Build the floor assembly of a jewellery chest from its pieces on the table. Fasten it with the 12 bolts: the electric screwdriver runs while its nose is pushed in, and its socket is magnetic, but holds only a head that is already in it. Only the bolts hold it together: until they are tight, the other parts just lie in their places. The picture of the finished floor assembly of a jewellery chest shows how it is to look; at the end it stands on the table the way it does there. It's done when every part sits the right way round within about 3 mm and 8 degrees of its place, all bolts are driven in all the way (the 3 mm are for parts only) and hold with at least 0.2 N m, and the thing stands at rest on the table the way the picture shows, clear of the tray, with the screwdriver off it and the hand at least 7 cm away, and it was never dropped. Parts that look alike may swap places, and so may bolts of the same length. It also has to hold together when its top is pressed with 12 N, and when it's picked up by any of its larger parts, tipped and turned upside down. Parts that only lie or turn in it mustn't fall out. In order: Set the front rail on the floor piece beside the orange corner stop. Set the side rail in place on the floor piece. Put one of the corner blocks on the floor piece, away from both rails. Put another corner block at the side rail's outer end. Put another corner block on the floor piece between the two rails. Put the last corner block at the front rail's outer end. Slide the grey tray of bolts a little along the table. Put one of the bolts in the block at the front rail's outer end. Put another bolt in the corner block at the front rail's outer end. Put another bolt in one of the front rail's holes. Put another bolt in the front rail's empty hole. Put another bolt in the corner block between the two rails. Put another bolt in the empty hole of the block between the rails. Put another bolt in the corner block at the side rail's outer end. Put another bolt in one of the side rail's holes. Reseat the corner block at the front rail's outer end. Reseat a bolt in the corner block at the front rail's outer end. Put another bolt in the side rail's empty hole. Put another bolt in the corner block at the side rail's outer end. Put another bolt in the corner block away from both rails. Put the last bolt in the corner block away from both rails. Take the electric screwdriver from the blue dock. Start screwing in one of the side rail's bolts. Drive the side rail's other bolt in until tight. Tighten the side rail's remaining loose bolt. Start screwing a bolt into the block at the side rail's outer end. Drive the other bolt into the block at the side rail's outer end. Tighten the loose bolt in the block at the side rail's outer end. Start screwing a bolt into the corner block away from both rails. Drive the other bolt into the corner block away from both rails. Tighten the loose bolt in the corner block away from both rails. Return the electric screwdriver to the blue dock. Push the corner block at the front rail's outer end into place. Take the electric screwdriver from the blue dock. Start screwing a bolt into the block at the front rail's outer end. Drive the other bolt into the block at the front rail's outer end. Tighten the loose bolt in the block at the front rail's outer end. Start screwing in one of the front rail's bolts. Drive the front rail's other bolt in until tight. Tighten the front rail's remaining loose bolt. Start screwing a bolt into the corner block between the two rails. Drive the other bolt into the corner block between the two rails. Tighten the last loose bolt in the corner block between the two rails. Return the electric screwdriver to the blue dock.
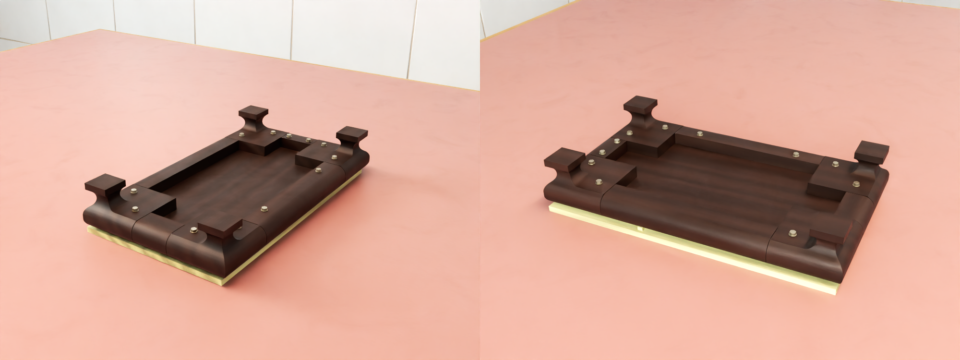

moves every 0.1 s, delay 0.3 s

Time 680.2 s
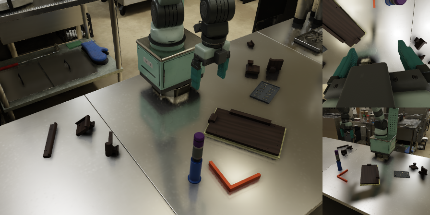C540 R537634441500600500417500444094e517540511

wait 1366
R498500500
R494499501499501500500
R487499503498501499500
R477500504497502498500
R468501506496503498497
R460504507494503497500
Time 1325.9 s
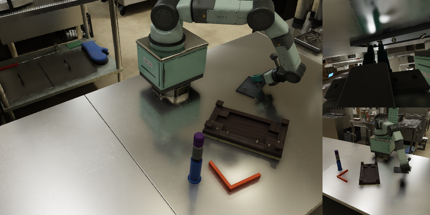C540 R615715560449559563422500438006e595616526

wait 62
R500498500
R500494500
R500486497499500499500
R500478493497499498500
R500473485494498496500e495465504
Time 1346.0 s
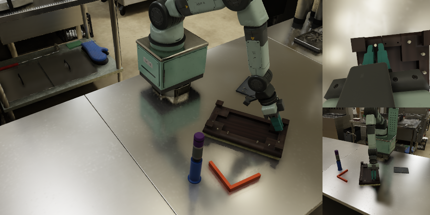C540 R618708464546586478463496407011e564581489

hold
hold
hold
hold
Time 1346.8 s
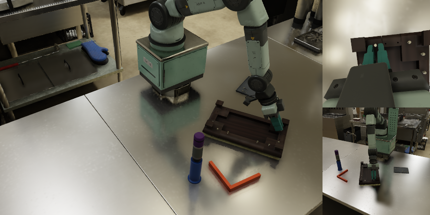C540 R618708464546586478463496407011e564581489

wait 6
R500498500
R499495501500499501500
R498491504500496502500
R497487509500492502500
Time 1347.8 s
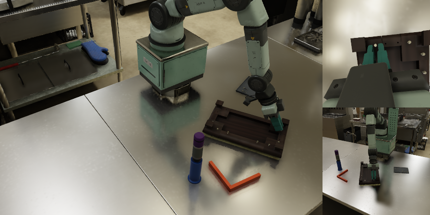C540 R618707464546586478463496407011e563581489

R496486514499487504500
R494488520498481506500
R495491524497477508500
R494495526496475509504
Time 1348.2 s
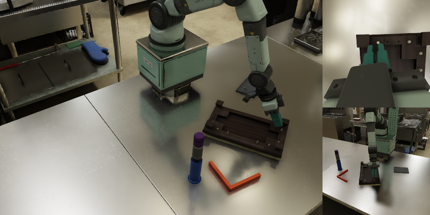C540 R616703468544588483475494403011e560576490

R494498527495475510500
R494499527493475511500
R495499527491475511500
R494500526490476511500
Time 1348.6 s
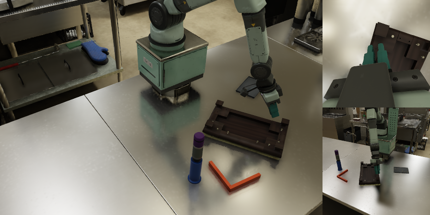C540 R614700479537592492512487402011e560571494

R494500526489477511500
R495500526488477511500
R495500526487478510500
R494500526486479510500
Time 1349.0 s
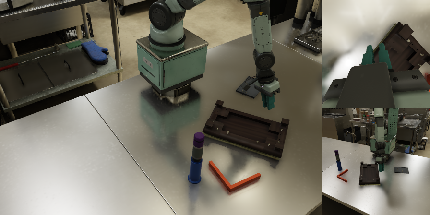C540 R611700490525596489549478416015e569568510

R494501526485479510500
R495501525485479510500
R495501527484478509500
R494502526483479508500
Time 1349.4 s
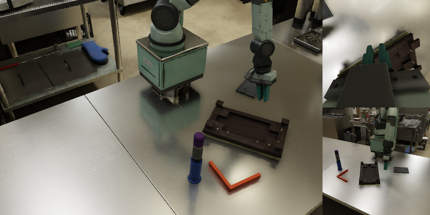C540 R608700503516595473580472447015e579568539

R496501520487484506500
R499500508e498508525
Re500499500
R500500501500500500500e500498495
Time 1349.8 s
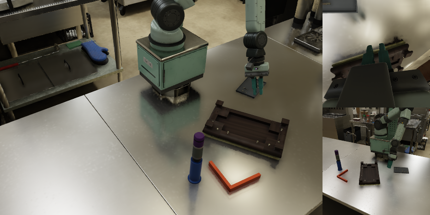C540 R606700512515590459593472474015e581576572

R500500501
Re500498495
hold
Re500498494
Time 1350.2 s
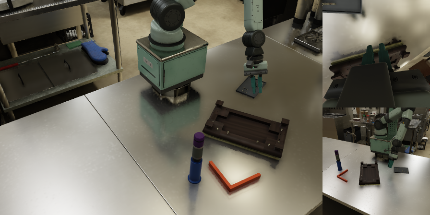C540 R606700512515590458593473476015e581576572

hold
Re500498494
hold
Re500498493
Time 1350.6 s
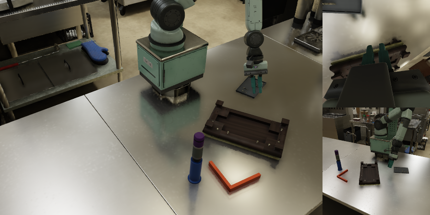C540 R606700512515590458593473476015e581575570

Re500497492
Re500497491
Re500497490
Re500496488
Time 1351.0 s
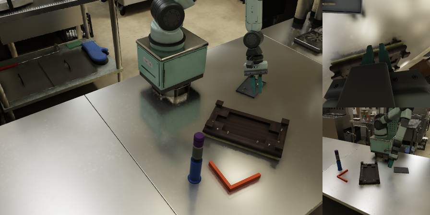C540 R606700512515590458593473475015e581574567

R499501502498498501500e500498493
R498501511492490503500
R496502521486482505500
R494503525483478506500
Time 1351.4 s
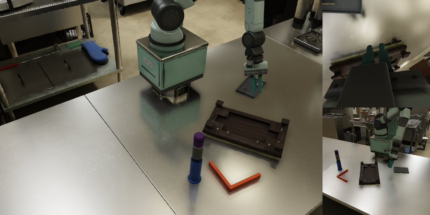C540 R606701513516589456594473479015e581572563

R494503526483478505500
R494504526484478504500
R494505527484477504500
R494505526484477503500
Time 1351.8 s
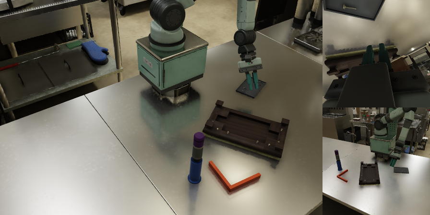C540 R603702524526577442597480516015e578579584

R495505526485477501500
R495507527486476500500
R495509526488476500500
R495510521490479499500e490528522
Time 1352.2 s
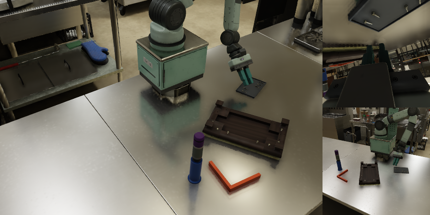C540 R600704534542566438587490548015e571590603

R496510517493483499500e500523509
R498509512496489499500e504515501
R499507507497494499500e505510499
R500503502499497500500
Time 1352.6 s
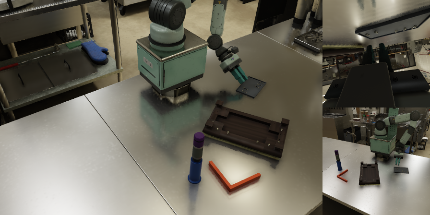C540 R598708544562556445567498574015e566602613

R500501500
hold
hold
hold
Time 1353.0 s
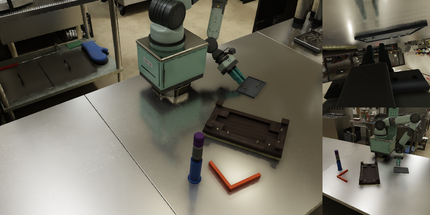C540 R598710546566555448562500578015e568605613

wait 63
R500501499500500500503
R501503497500499500500
R503505495500497500495
R505506493500496500500
R506507493500497500500
R506507495
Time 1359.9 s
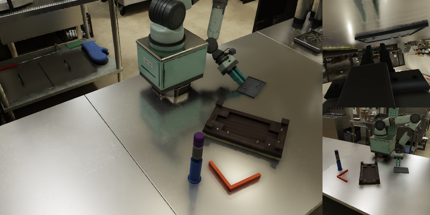C540 R599711545566555449561500579018e569607612

R505505497
R503504497
R502504498
R502503499
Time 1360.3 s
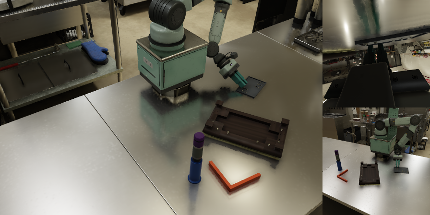C540 R601714542568555451559500581010e572611610

R502501499
hold
hold
R500501500500500500490
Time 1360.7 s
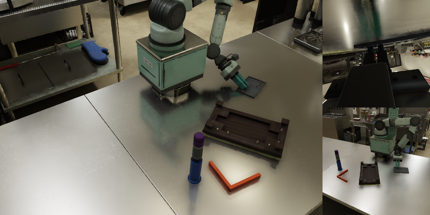C540 R602715542568555451559500581010e572612610

hold
hold
hold
hold
hold
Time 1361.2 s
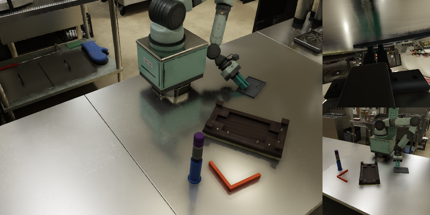C540 R602715541568554451559500581006e572612610

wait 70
R500498500
R500495499501501500500
R500490495502504500500
R501485490503509501500
R502483484505515501500
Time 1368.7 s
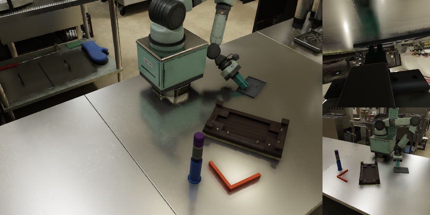C540 R602713541567555450560499580006e573611609

R503484478508520501500
R504486474511523501500
R504490473513525501500
R504493473514524500500
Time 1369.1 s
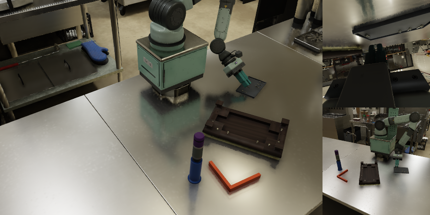C540 R603706533553561441578493563006e575598602

R504494472515524499500
R504494472516524498500e509475455
R504495472516523497500
R504497472517523496500
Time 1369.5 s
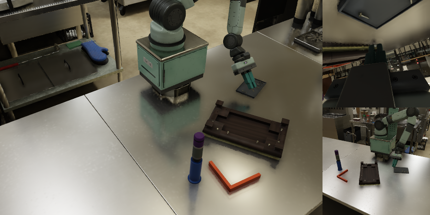C540 R605703522533573440593484532006e580584586

R504497471517523495500
R504497472517522495500
R504497472517521494500
R504498472518521493500
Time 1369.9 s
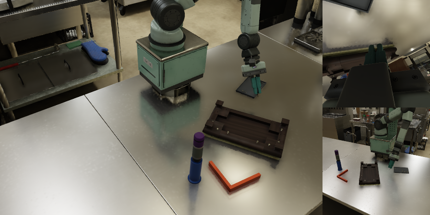C540 R607701508517587453596475488006e582576565

R504498473517521492500
R505498472516522492500
R505498472516521492500
R504498472516521491500e487499452
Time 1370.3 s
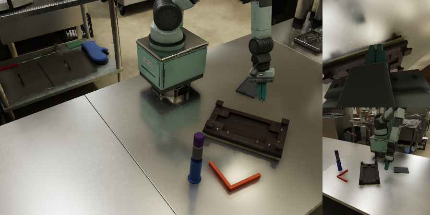C540 R609701496514595472583473451006e581570541

R504499471515522490500
R505500471514523490500
R504500471514523490500e487506463
R504501472512523490500
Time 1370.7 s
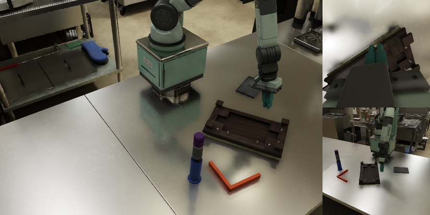C540 R611700485520597488562478425006e576570521

R504502472511524490500
R504503472510525490500
R504504471508526490500
R504504474506523491500e489509477
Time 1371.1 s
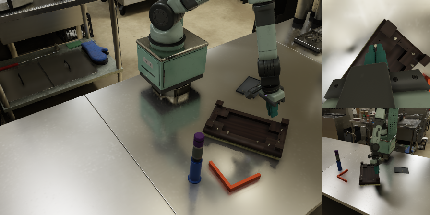C540 R613700473531595497528488405006e571573506

R503505475504521492500
R503506482503516495500
R501505488502511497500
R501503495500505498500
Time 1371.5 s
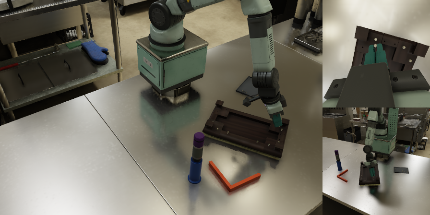C540 R615702461543590494492497400006e566578495

hold
R500500500500500500500
hold
hold
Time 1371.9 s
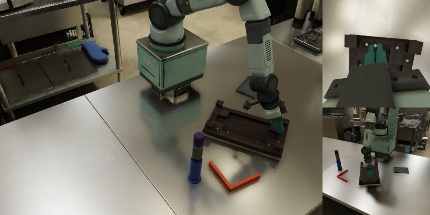C540 R615704458545589491482499402006e565579492

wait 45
R500501500
R501502500
R501503500
R500504500500499500500
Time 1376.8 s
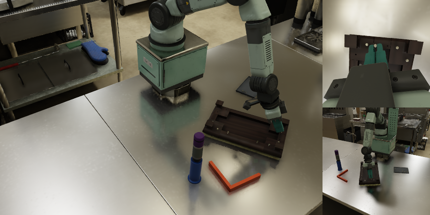C540 R615704458545589491482499402006e565579492

R500505500
R500504500500498500500
R500503500
R499502499500498500500
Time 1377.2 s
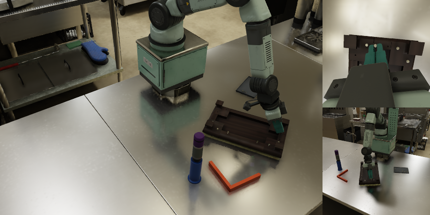C540 R616706458545589491483499401006e566581492

R499502499500498500500
R500502500500497500500
R500501500
R500501499500499500500
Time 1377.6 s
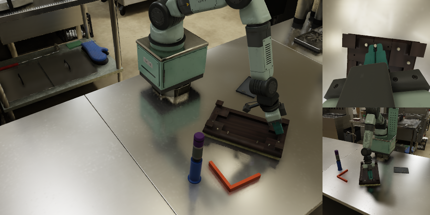C540 R616707458545589493486499401006e566582491

R500501499500499500500
hold
hold
hold
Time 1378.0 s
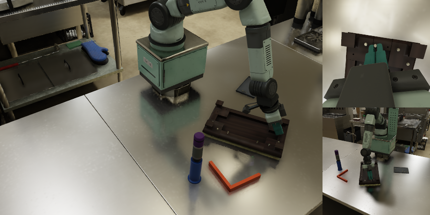C540 R616707458545589494489499401006e566583491

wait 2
R500500501
R500501501
R500502500
hold
R500501500
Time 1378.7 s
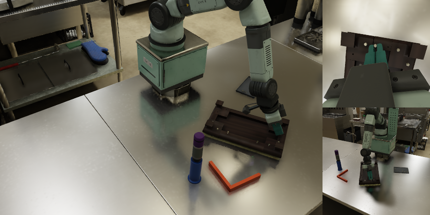C540 R616708458545589494489499401006e566583491

R500501500500500500514
R500500500500500500505
hold
hold
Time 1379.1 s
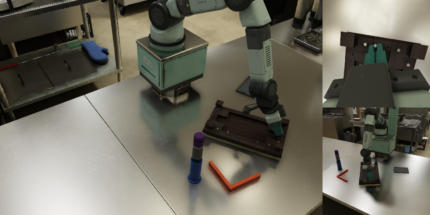C540 R616708458545589494489499401011e566583490

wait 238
R499497500
R497492501
R492484501500500502500
R486479501500500504505
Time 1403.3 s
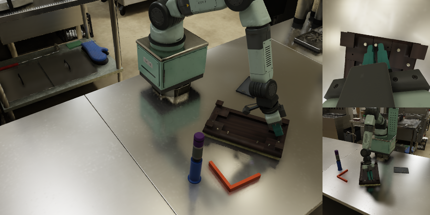C540 R615708458545589494489499401011e566583491

R476477504500502507500
R468476505500504510509
R465480505501508511500
R465486505501513511506
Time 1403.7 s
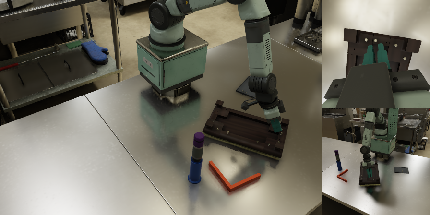C540 R611701458541591494488498401016e563574495

R468491504502518511500
R471494504502523510505
R475496503502525508500
R476497503503526507505e521506528
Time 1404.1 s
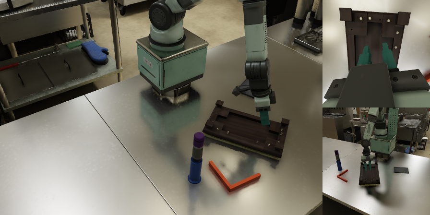C540 R594692460523597489470496405028e566566507

R476497503503526507500
R477497504504526507504
R476498503505527507500
R476498503505527506505
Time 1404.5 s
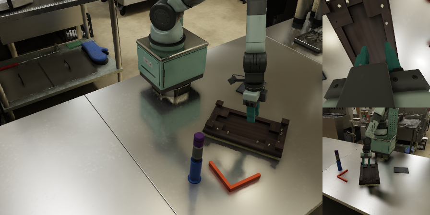C540 R583691462508599487437495423038e574568519

R477498503505526504500
R477499503505526504500
R476499503504526503500e506509499
R476499504502527502503
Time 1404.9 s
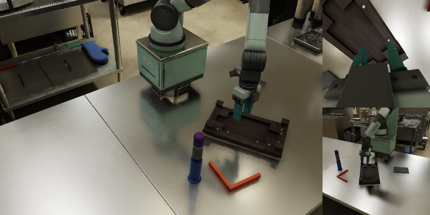C540 R573690463496600494412493453047e578572523

R475500504501527501500
R476501503501527500500
R477502503501526500500
R477504503500526500500e500505492
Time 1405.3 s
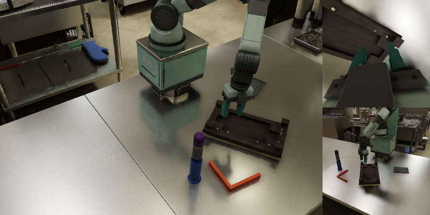C540 R564689464492600500401492487050e580575522

R479506503500523500500
R483506502500518500500
R488505502500512500500
R493504501500508500500
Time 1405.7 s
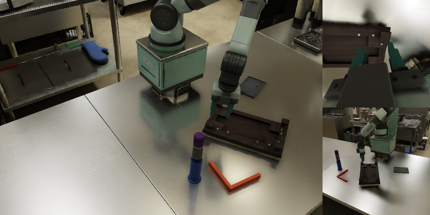C540 R553691465493600504404492527050e579576517

R497502500
hold
hold
hold
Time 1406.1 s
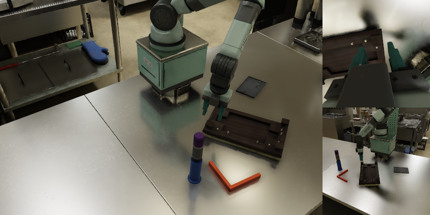C540 R549693466494600505410492543050e579577515

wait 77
R500501500
R500503501
R499506501500500500503
R499512501
R499517500499500500491e505512494
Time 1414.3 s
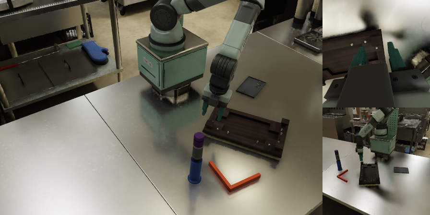C540 R549693466494600505410492542050e579578515

R499519500
R499519501500500500485
R500516501
R499512501
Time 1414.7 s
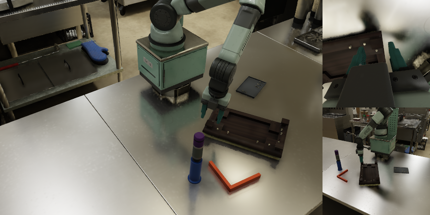C540 R548699466494600505410492542051e580582512

R500507500
R500504500
hold
R500500500499500500503
